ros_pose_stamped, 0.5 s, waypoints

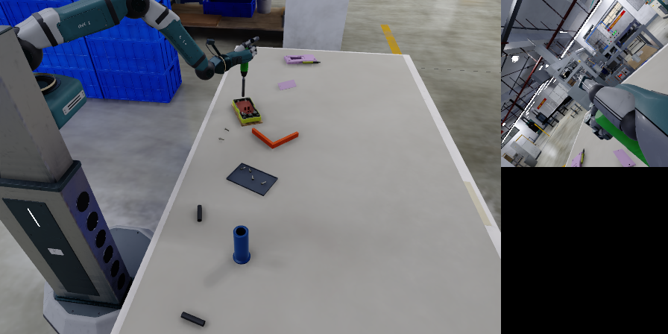R 639 -535 1006, 99 -14 5, -14 -99 1, 0, tips 67 95 79, 22 45 78, 5 45 77. Base. Camera -722 -729 1551, 74 10 -66, 13 -99 0
pose: {position: {x: 0.6388, y: -0.5351, z: 1.0065}, orientation: {x: 0.686, y: -0.047, z: 0.724, w: 0.054}}
gripper: {position: 0.0000}
thumb: {thumb_x: 0.0667, thumb_y: 0.0945, thumb_z: 0.0792}
index: {index_x: 0.0215, index_y: 0.0455, index_z: 0.0780}
middle: {middle_x: 0.0051, middle_y: 0.0450, middle_z: 0.0766}
base: {forward: 0.0000, left: 0.0000, turn_left: 0.000}

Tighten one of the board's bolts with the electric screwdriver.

pose: {position: {x: 0.6359, y: -0.5360, z: 0.9948}, orientation: {x: 0.669, y: -0.029, z: 0.739, w: 0.072}}
thumb: {thumb_x: 0.0637, thumb_y: 0.0957, thumb_z: 0.0795}
index: {index_x: 0.0219, index_y: 0.0454, index_z: 0.0726}
middle: {middle_x: 0.0047, middle_y: 0.0454, middle_z: 0.0715}
